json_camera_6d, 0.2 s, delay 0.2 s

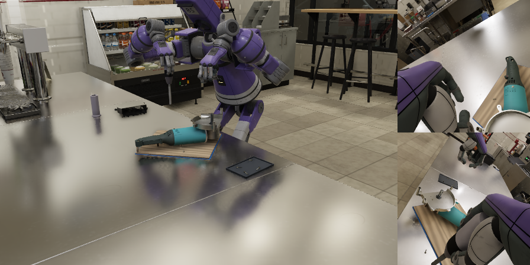R -136 -275 1660, 7 95 30, 34 25 -90, 29, tips 16 23 124, 24 67 126, 6 68 125, -10 43 55. L 39 -189 1419, 2 94 35, 64 -28 72, 7, tips 17 -31 107, 18 -63 108, 6 -43 74, -10 -40 66. Base. Camera 572, -2 -94 -34
{"right": {"position": [-0.136, -0.275, 1.660], "rotation": [0.937, -0.166, 0.307, 0.342, 0.255, -0.905], "gripper": 0.029, "thumb": [0.016, 0.023, 0.124], "index": [0.024, 0.067, 0.126], "middle": [0.006, 0.068, 0.125], "ring": [-0.010, 0.043, 0.055]}, "left": {"position": [0.039, -0.189, 1.419], "rotation": [-0.771, -0.210, 0.601, 0.636, -0.283, 0.718], "gripper": 0.007, "thumb": [0.017, -0.031, 0.107], "index": [0.018, -0.063, 0.108], "middle": [0.006, -0.043, 0.074], "ring": [-0.010, -0.040, 0.066]}, "base": [0.000, 0.000, 0.000]}

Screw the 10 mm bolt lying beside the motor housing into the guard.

{"right": {"position": [-0.136, -0.277, 1.660], "rotation": [0.937, -0.167, 0.307, 0.342, 0.254, -0.905], "gripper": 0.014, "thumb": [0.017, 0.053, 0.114], "index": [0.022, 0.051, 0.120], "middle": [0.006, 0.054, 0.119], "ring": [-0.010, 0.043, 0.055]}, "left": {"position": [0.039, -0.190, 1.419], "rotation": [-0.771, -0.210, 0.601, 0.636, -0.282, 0.718], "gripper": 0.008, "thumb": [0.017, -0.031, 0.107], "index": [0.017, -0.063, 0.108], "middle": [0.006, -0.044, 0.073], "ring": [-0.010, -0.040, 0.066]}, "base": [-0.015, -0.052, -0.002]}
